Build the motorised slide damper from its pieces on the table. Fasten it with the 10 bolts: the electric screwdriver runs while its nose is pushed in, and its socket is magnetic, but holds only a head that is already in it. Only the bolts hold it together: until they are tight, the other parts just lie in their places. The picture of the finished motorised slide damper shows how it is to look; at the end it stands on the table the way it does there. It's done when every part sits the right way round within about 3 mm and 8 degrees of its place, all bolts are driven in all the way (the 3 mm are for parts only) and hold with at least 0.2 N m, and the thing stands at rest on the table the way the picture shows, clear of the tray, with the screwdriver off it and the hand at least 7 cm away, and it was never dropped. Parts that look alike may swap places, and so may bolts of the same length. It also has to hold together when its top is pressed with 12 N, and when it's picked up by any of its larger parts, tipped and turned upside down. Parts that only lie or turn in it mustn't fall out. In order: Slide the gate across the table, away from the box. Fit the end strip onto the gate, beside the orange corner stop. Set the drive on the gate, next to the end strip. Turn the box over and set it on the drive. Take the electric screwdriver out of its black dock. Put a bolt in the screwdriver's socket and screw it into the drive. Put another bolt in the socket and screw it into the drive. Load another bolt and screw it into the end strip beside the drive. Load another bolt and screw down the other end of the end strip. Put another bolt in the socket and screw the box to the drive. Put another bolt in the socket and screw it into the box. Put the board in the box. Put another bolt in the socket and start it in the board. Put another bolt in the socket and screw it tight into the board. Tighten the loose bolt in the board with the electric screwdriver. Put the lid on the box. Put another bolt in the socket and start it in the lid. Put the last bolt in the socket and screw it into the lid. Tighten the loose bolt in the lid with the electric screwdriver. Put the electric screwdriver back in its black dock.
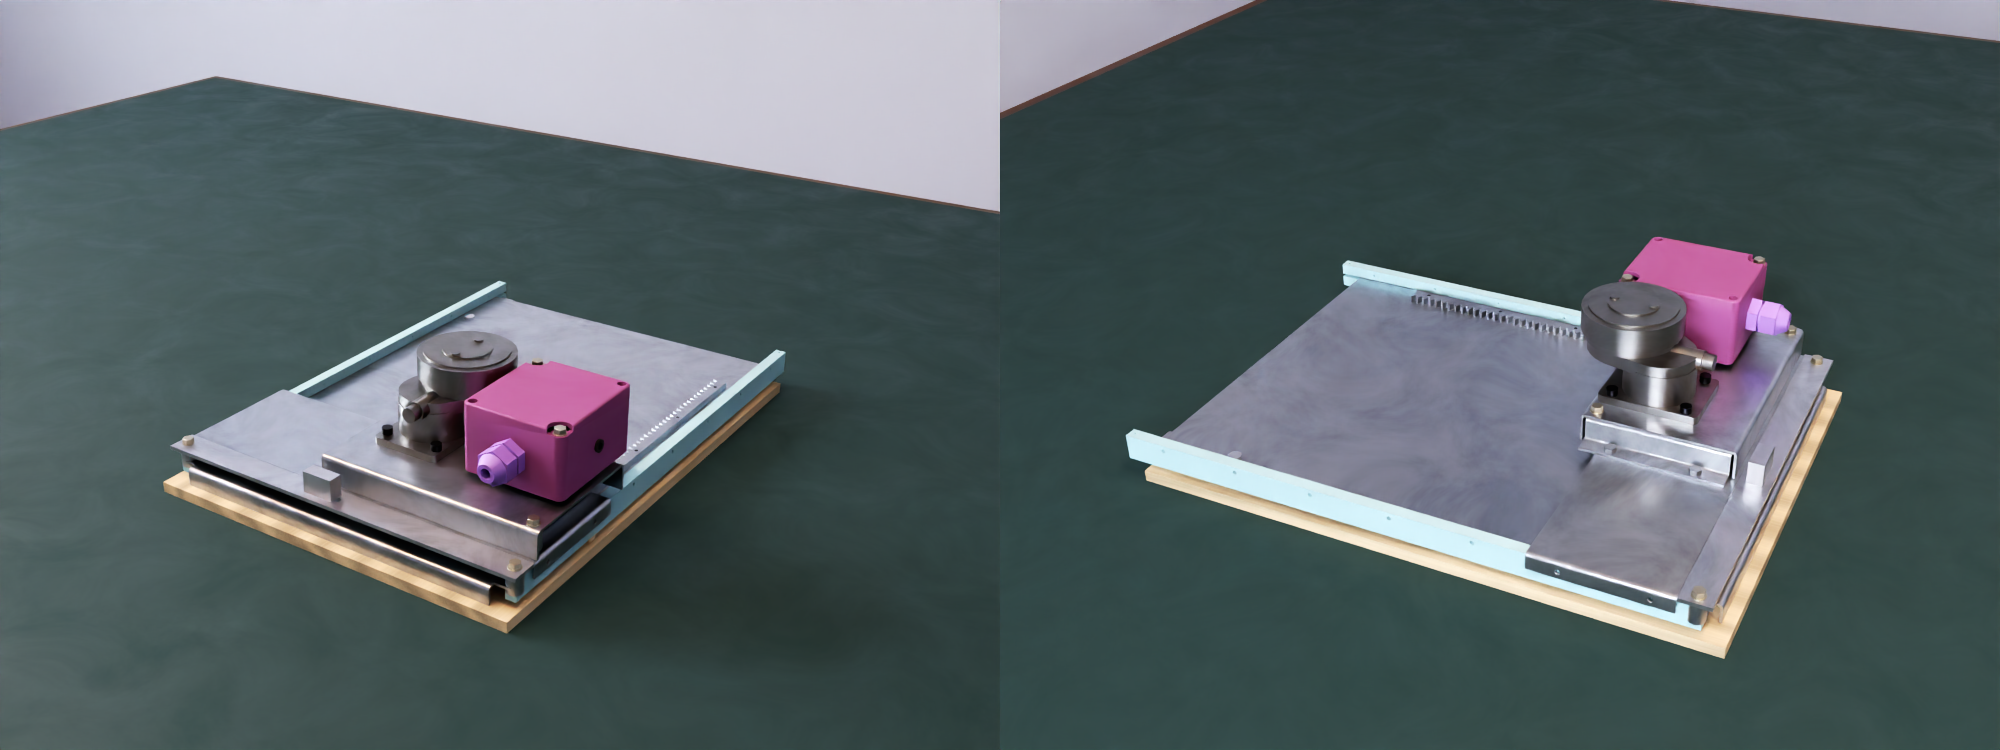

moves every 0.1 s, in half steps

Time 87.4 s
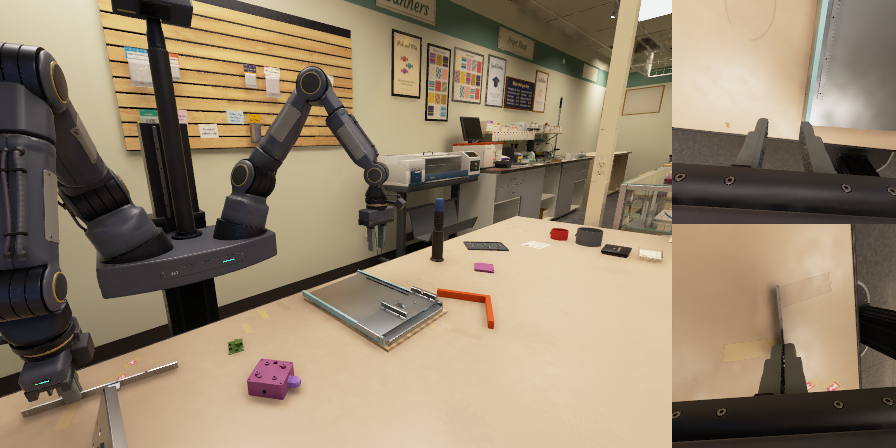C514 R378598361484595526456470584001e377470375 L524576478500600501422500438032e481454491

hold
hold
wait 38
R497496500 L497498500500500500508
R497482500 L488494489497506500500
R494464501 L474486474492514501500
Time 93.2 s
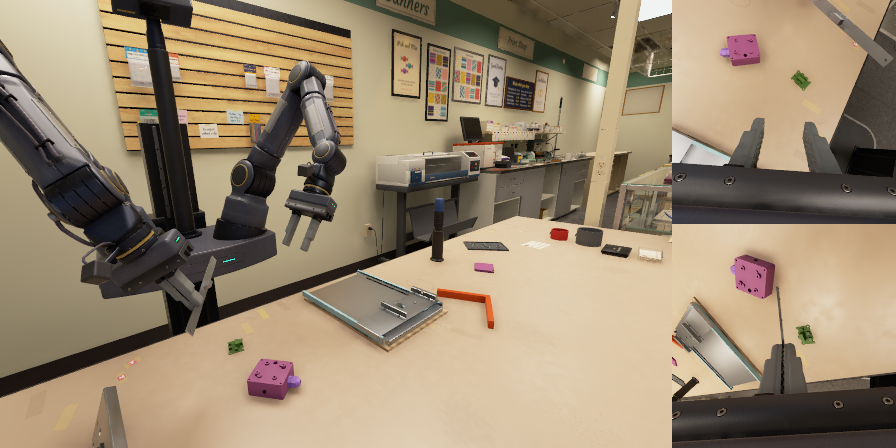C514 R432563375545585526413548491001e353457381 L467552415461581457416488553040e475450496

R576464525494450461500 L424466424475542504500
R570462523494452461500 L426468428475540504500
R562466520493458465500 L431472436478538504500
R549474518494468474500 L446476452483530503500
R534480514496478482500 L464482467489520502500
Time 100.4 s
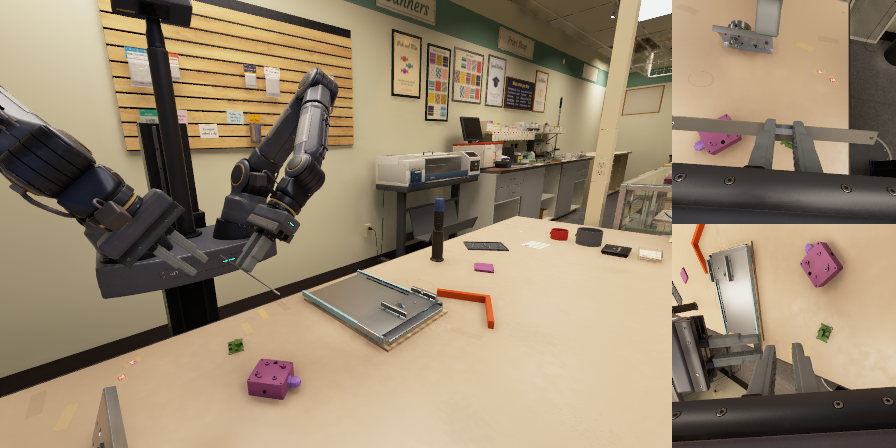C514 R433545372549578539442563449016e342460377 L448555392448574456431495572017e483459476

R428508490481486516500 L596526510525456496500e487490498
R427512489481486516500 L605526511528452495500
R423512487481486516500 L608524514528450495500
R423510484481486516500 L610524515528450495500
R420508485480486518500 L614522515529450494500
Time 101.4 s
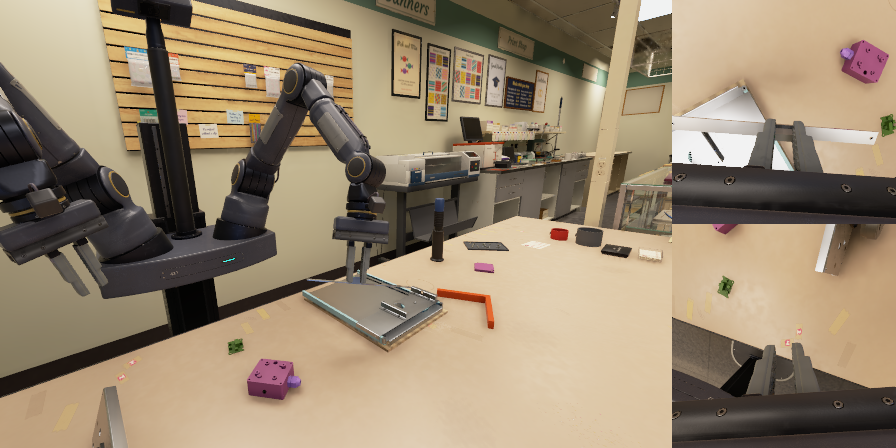C514 R393550364516597517446523419016e332448394 L505567398488596474402484485017e476460461

R430508484481486516500 L604532516531450495500e508552437
R433506487484486516500 L597536513528452495500
R440504491485488514500 L593540515525454496500
R450504491486490512500 L587540513523458495500
R465504494490494507500 L563542511518470496500
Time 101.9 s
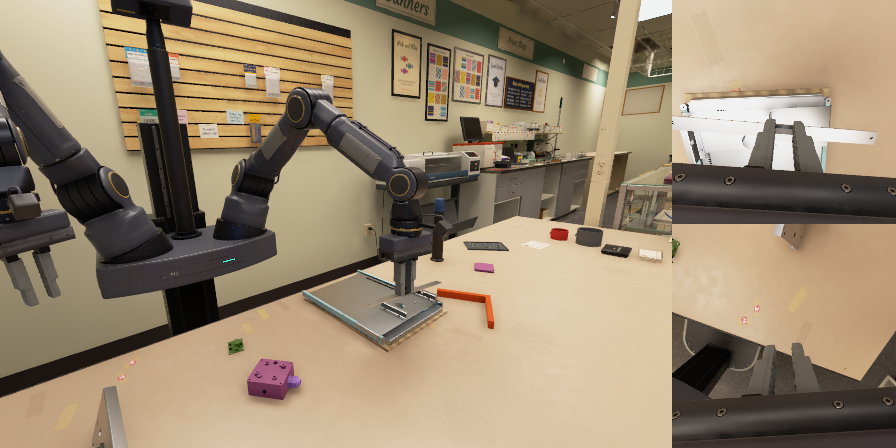C514 R377552360503600503454504411016e330446401 L531577401499600496418497444017e480477446

R476502495494496505500 L535544510510484497500
R484500498 L513544507503492500500
L500538503
R497498500499500502500 L497524500
R499498502 L497510500
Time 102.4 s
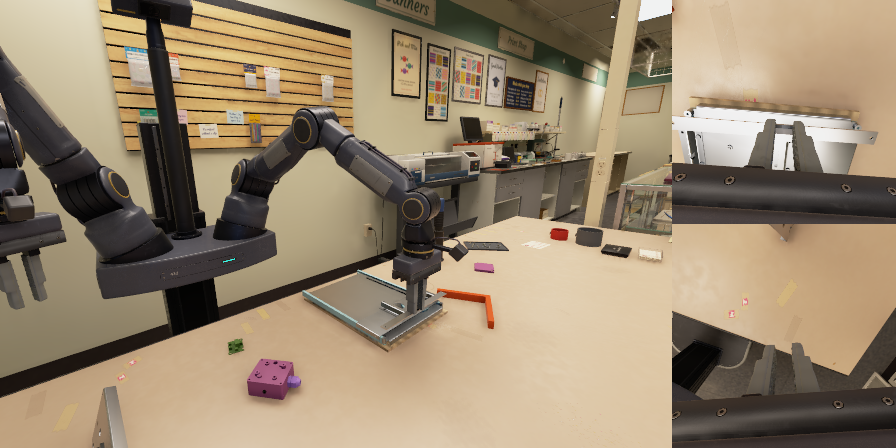C514 R374552359500600500456500410016e329445402 L535587402499600501423500437017e483486442

hold
hold
hold
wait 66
L499502502
L500506503
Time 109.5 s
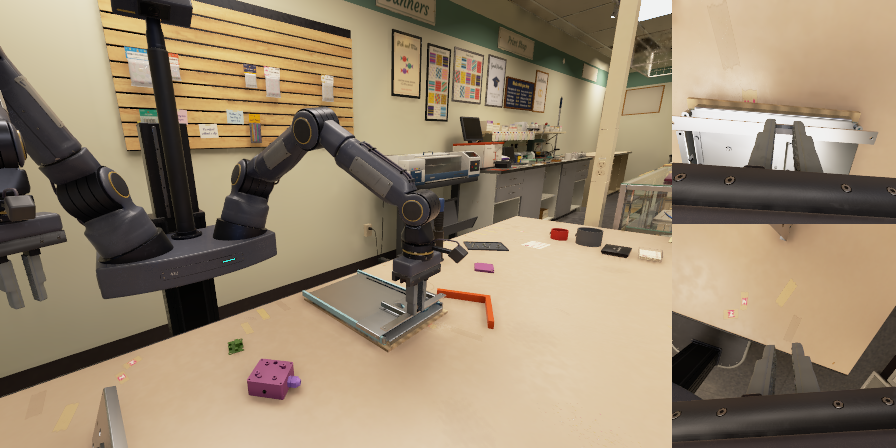C514 R374552359500600500456500410016e329445402 L535588402499600501422500437017e483486442

L500508503
L500510503
L499510502
L498510503
L498510503
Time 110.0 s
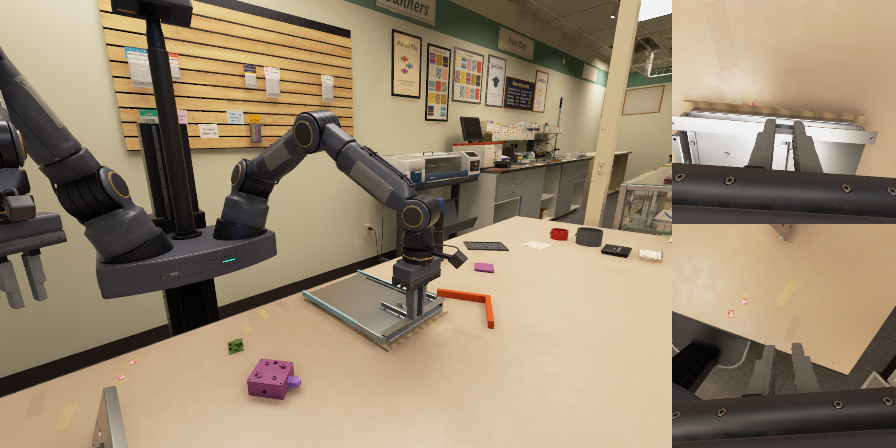C514 R374552359500600500456500410016e329445402 L535591403499600501422500437017e483488442

L498510503
L499506502
L500504500
L500502500
L499502502
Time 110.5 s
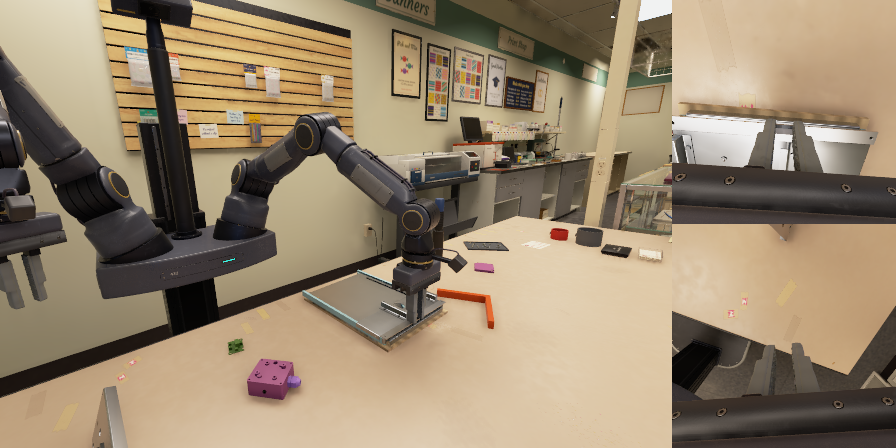C514 R374552359500600500456500410016e329445402 L535593403499600501422500437017e484489441

L499502502
L499502502
L499502502
L499502502
L499502502
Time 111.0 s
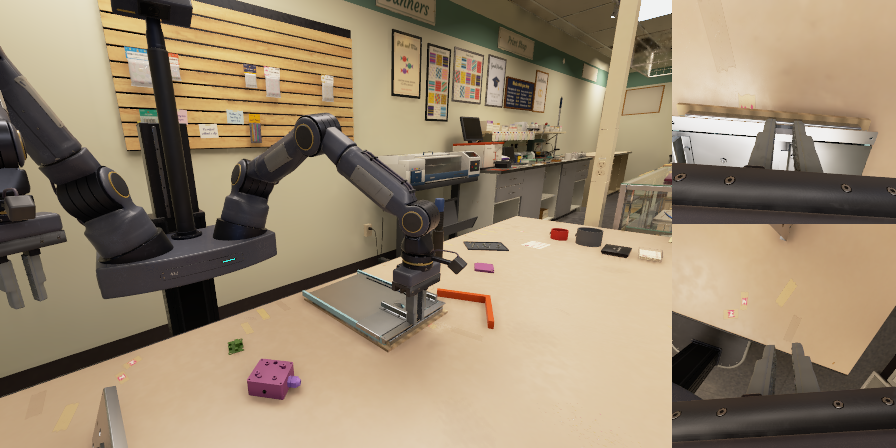C514 R374552359500600500456500410016e329445402 L535594403500600501422500437017e484490441

L500502500500502500500
L499498502500500500500
L499498502
hold
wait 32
L498498503
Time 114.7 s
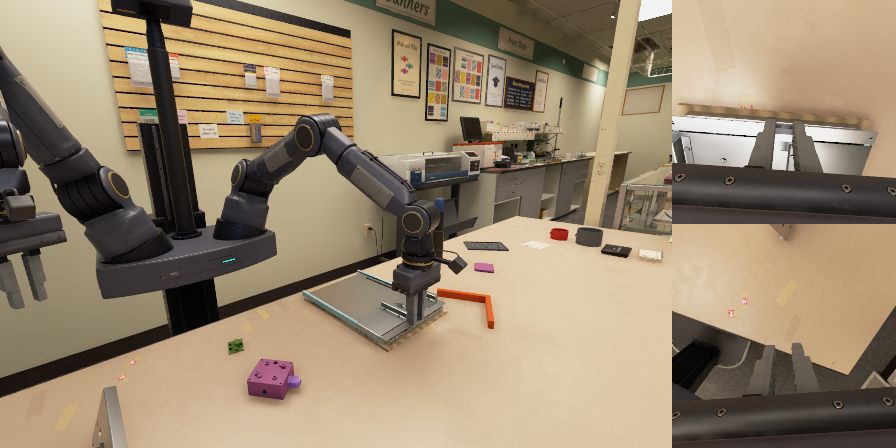C514 R374552359500600500456500410016e329445402 L535594403499600501422500437017e484490441

L497498505
L497498505
hold
hold
L499500502500500500500
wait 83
L500500500
hold
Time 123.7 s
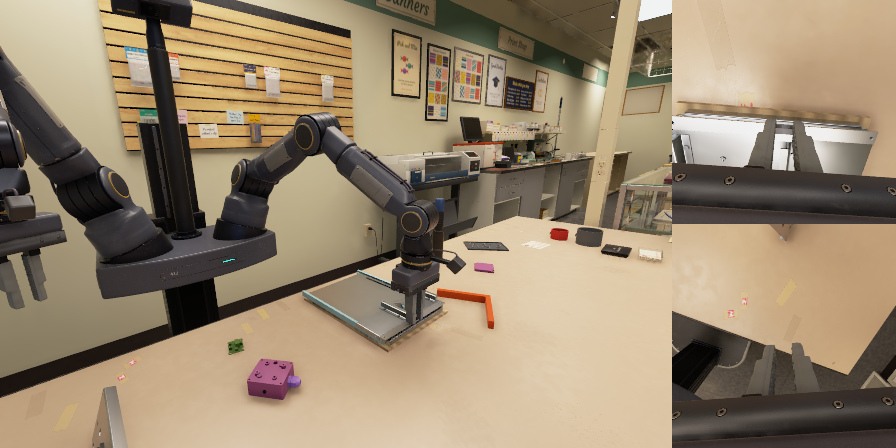C514 R374552359500600500456500410016e329445402 L535594403499600501422500437017e484489441

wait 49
L499500502500500500514
L499500502500500500513
hold
hold
hold
hold
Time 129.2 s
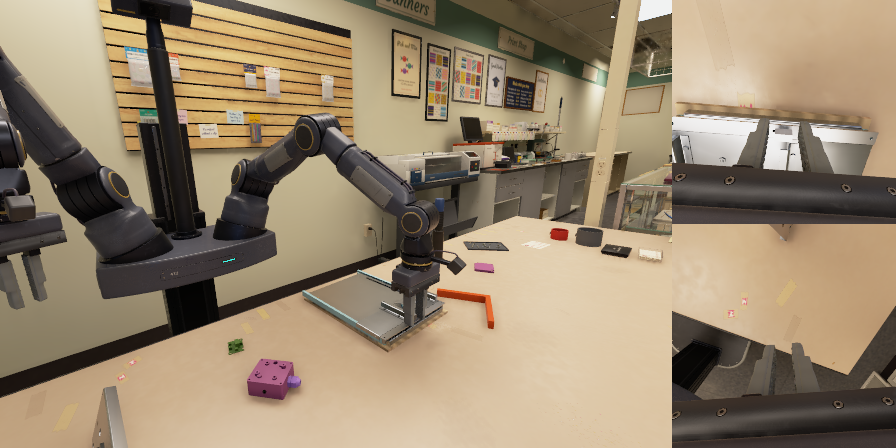C514 R374552359500600500456500410016e329445402 L535594403499600501422500437030e484490441

L499490502
L500474500
L502460501
L502450504
L500444503
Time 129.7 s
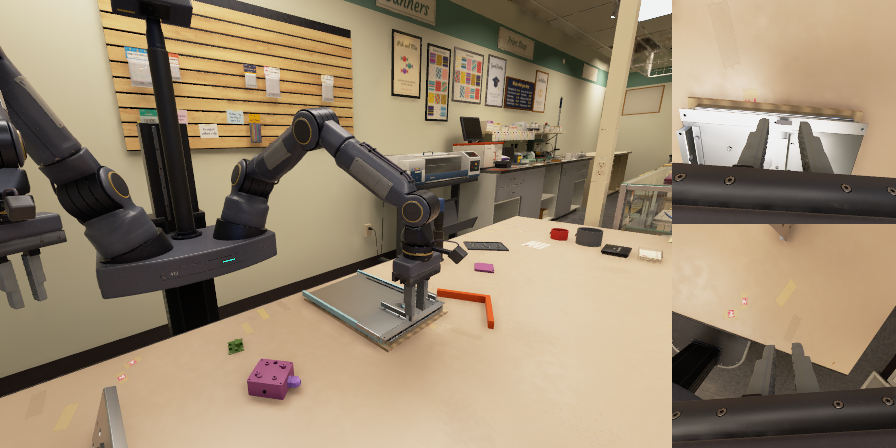C514 R374552359500600500456500410016e329445402 L535587403499600501422500437030e482486442

L500440500
L499446502
L499458504
L498472503
L496486502
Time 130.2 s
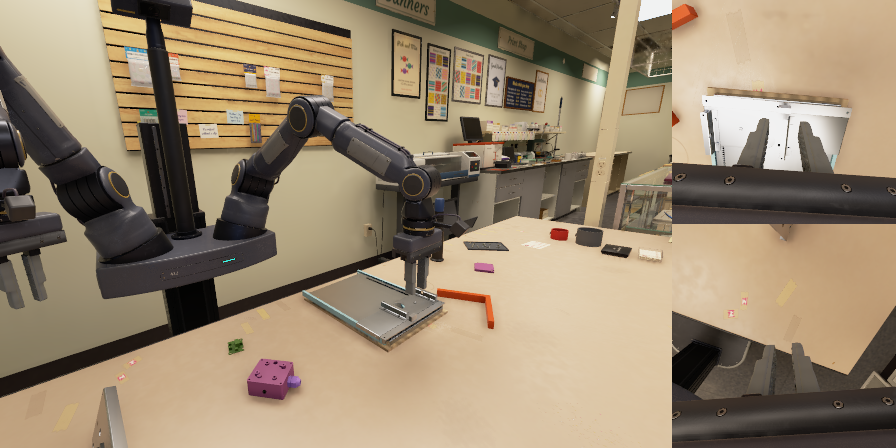C514 R374552359500600500456500410016e329445402 L535575403499600501422500437030e480479445

hold
hold
hold
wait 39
R497500498498498499540
R493504483497492493540
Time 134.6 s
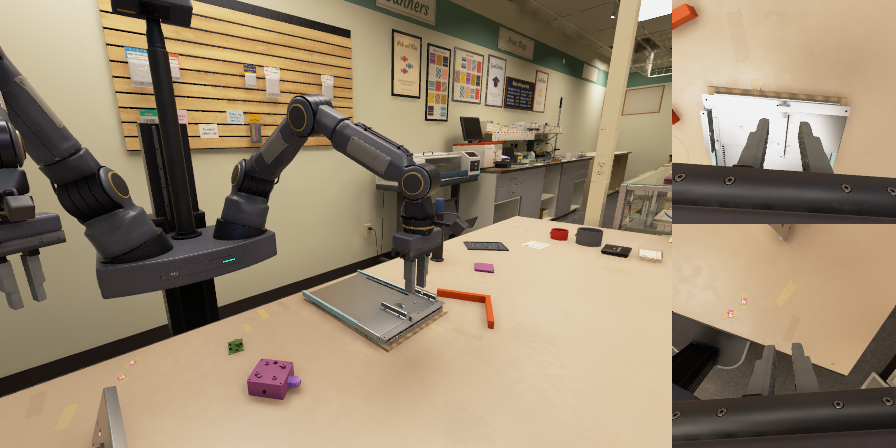C514 R373552359500600499457500410016e329445402 L535575403499600501422500437030e480479445

R486510461497482488540
R483514438493472478540
R483518421493462473540
R488522410492456467532
R498526410493452465500
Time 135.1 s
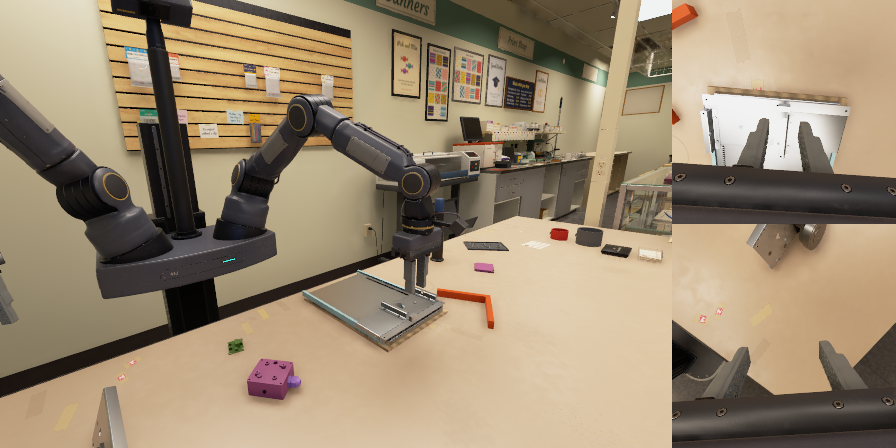C514 R370557340524597499487502401075e325450395 L535575403499600501422500437030e480479445

R513528416494450464500
R528528427498452464500
R542528434502452462500
R552526444506452465500
R564526455507454466500
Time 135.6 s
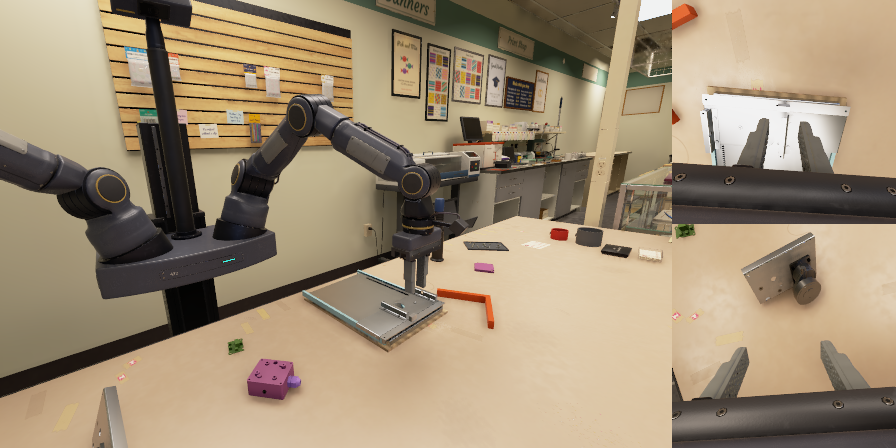C514 R380565321551584518531501405075e317473373 L535575403499600501422500437030e480479445

R573526464510456468500
R581526469512458469500
R583528473513460472500
R564532482510470480500
R541538490507480487500
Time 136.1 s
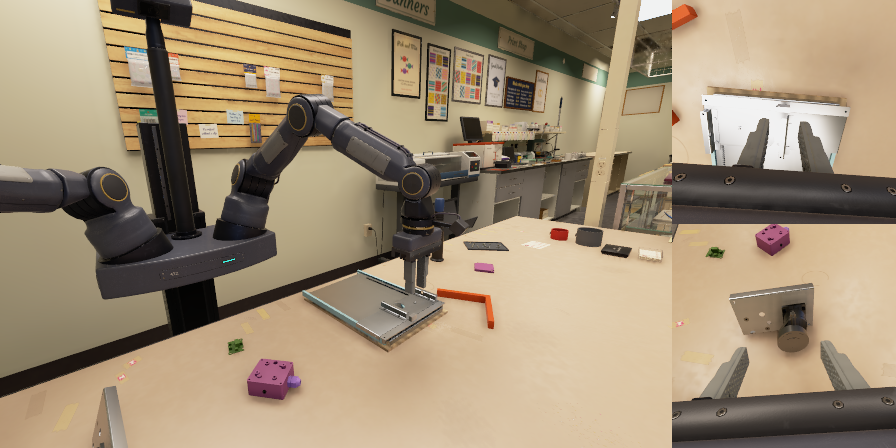C514 R398573314558568545561500421075e331503355 L535575403499600501422500437030e480479445

R524544497505490493500
R517548500502496497500
R510546500
R504538501
R500520500
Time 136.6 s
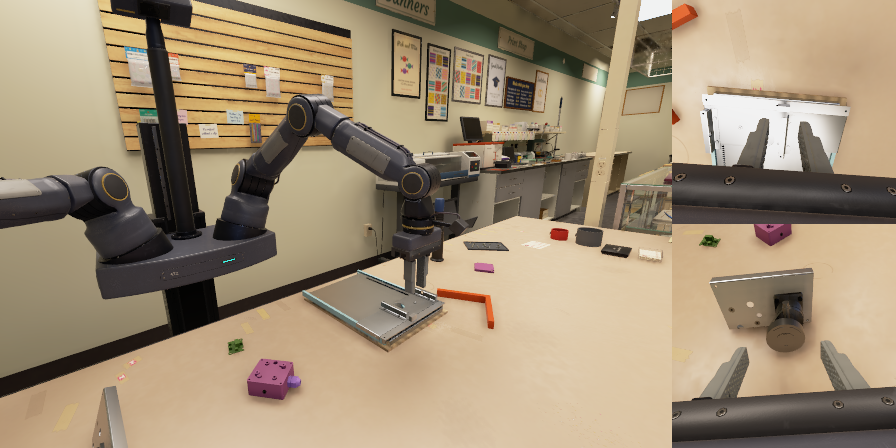C514 R402585314558566548564500423075e338516353 L535575403499600501422500437030e480478445

hold
hold
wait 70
R502500504
R510510510499498502500
R520522517
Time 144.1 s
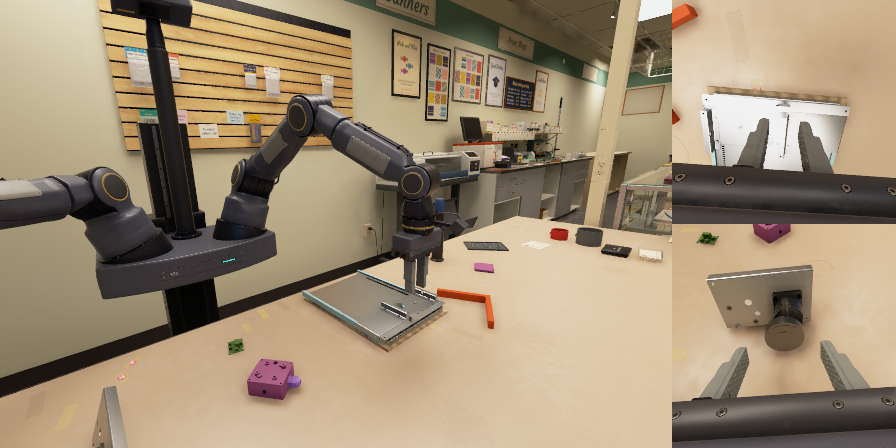C514 R402586314558566548564500423075e339517353 L535575403499600501422500437030e480478445

R528528523500498503500
R530528524
R530526524
R525526523
R519522518
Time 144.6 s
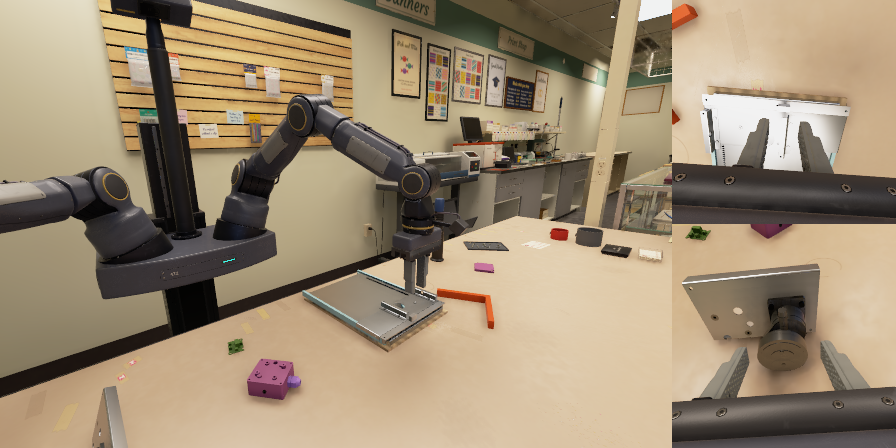C514 R410593319557567548564501424075e341519352 L535575403499600501422500437030e480478445

R511514513
R504506508
hold
hold
R499498502500500500460
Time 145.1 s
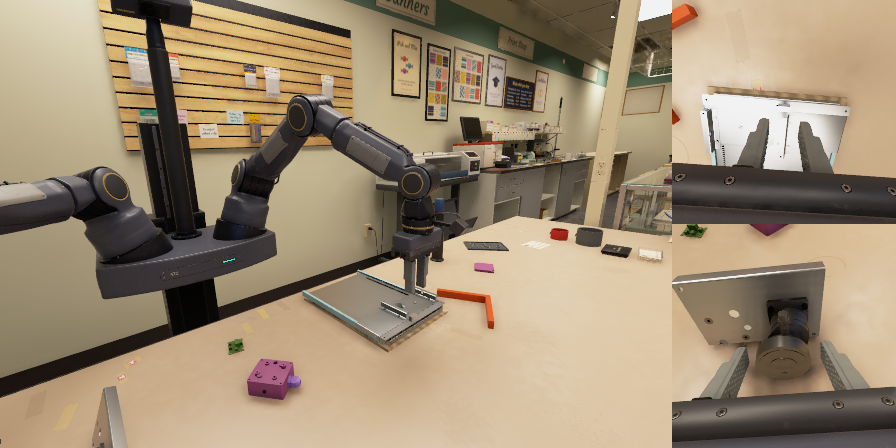C514 R411596321557567548564501423075e342520352 L535575403499600501422500437030e480478445

R499498502500500500460
R499498502500500500460
R499498502498500499460
R500498503498500499460
R500498503500500500490
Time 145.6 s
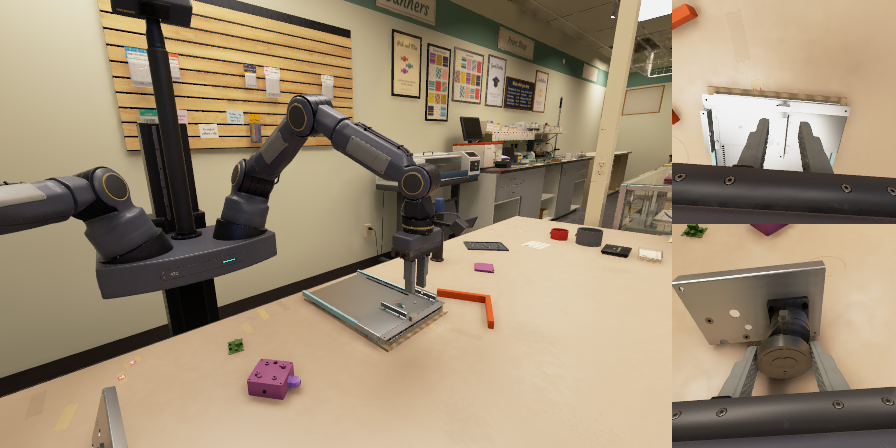C514 R411596321557567548564501423052e342520352 L535575403499600501422500437030e480478445

R500498503500500500490
R500498503498500499490
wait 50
R499484502
R496464502
R498438503499504502500
